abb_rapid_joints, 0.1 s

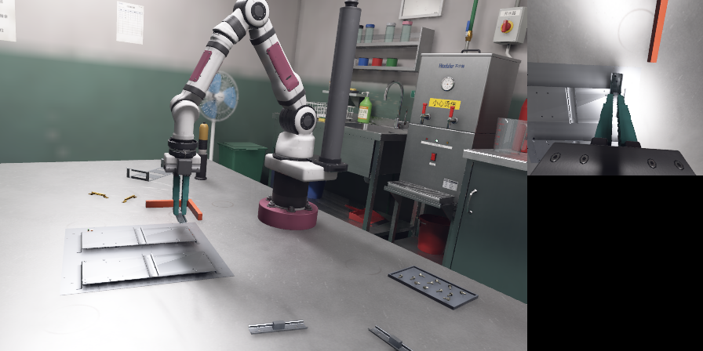R joints 2 30 124 -11 31 -85, 324 -19 57, -2 -2 -100, -97 22 1, 7. Camera 711 862 376, -57 -79 -22, -82 56 10
MoveAbsJ [2.3,29.6,123.7,-10.8,31.4,-85.1], vmax, fine, tool0;
g_MoveTo 6.6;

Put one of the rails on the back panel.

MoveAbsJ [-1.7,33.5,119.0,-8.9,31.7,-84.9], vmax, fine, tool0;
g_MoveTo 4.1;
